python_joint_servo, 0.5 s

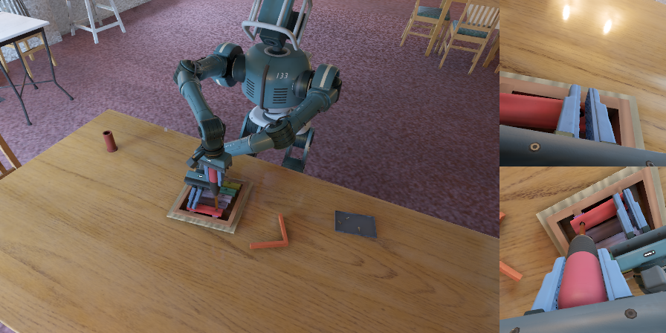R joints 107 -1 -112 53 -62 84 52, 552 10 957, -2 0 -100, -4 -100 0, 35. L joints 83 -11 -121 71 28 -77 -63, 582 -76 812, 87 12 -47, 14 -99 1, 8. Torso joints 331. Base. Camera 1203 427 1718, -67 -30 -67, -43 90 3
right.servo_j([1.875, -0.018, -1.959, 0.931, -1.079, 1.464, 0.904])
right.gripper.move(0.035)
left.servo_j([1.447, -0.189, -2.103, 1.238, 0.491, -1.347, -1.095])
left.gripper.move(0.008)
torso.move(0.331)
base.move(0.000, 0.000, 0.000)

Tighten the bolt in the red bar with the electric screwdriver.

right.servo_j([1.856, -0.016, -1.954, 0.932, -1.100, 1.457, 0.791])
right.gripper.move(0.000)
left.servo_j([1.444, -0.190, -2.104, 1.236, 0.496, -1.341, -1.100])
left.gripper.move(0.009)
